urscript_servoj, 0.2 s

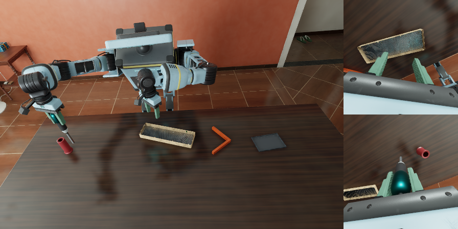R joints 147 36 -90 55 -83 111 36, 627 -355 292, 2 0 -100, -27 -96 0, 34. L joints 136 19 -82 91 -79 101 28, 511 52 202, 0 0 -100, -72 -70 0, 60. Torso joints 299. Base. Camera 1241 203 887, -72 -6 -69, 0 100 -8
servoj([2.5595, 0.6344, -1.5663, 0.9623, -1.4509, 1.9382, 0.6248]) # right
rq_move(176) # right
servoj([2.3659, 0.3325, -1.4284, 1.5852, -1.3715, 1.7692, 0.4875]) # left
rq_move(116) # left
set_torso([0.299])
set_base([0.000, 0.000, 0.0000])

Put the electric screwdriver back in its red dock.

servoj([2.5615, 0.6345, -1.5657, 0.9641, -1.4504, 1.9401, 0.6266]) # right
rq_move(209) # right
servoj([2.3661, 0.3342, -1.4279, 1.5882, -1.3711, 1.7690, 0.4889]) # left
set_base([-0.001, -0.031, -0.0001])
